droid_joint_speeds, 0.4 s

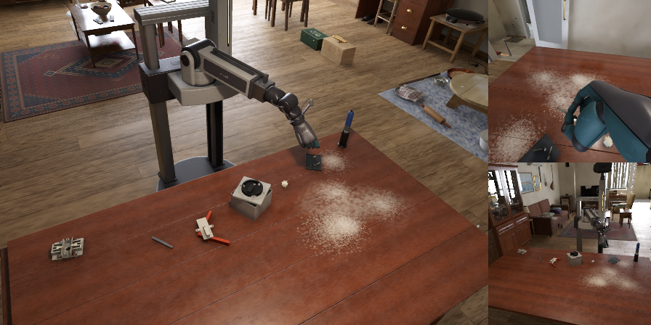R joints -22 84 39 4 -43 45, 638 293 945, 0 53 -85, 97 -21 -13, 0, tips 19 41 103, 20 54 103, 7 33 75, -8 29 68, -17 31 60. Torso joints 678. Base. Camera 1560 -610 1919, -65 38 -66, 48 88 3

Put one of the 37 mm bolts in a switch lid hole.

[0.05, 0.03, -0.009, 0.08, 0.00, 0.04, 1.00, 0.000, 0.000, 0.000, 0.000, 0.000, 0.000, 0.000, 0.000, 0.000, 0.000, 0.000, 0.000, 0.000, 0.000, 0.000, 0.000, 0.000, 0.000, 0.000]
